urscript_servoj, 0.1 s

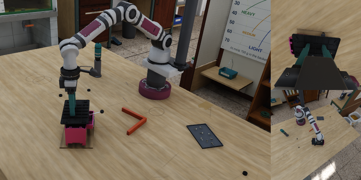R joints -3 52 65 -19 76 17, 514 30 108, -2 3 -100, -59 -81 -1, 44. Camera 973 785 699, -63 -60 -49, -72 68 9
servoj([-0.0437, 0.9107, 1.1271, -0.3370, 1.3187, 0.2917])
rq_move(114)

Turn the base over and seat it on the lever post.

servoj([-0.0437, 0.9129, 1.1308, -0.3344, 1.3116, 0.2939])
rq_move(146)
